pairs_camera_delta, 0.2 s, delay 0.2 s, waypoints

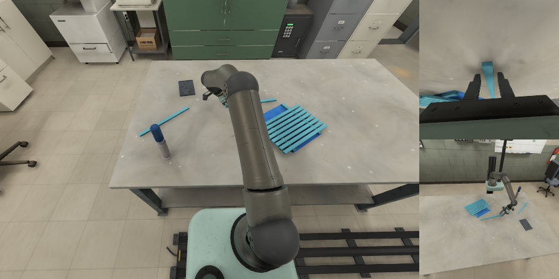R 129 -208 942, 60 37 71, -18 -81 56, 34. Base. Camera 671, 0 -57 -82

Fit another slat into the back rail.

position x=+76 y=-13 z=+7 rotation rx=-4.2 ry=-19.6 rz=+13.8 | base forward=+0 left=+0 turn_left=+0.0
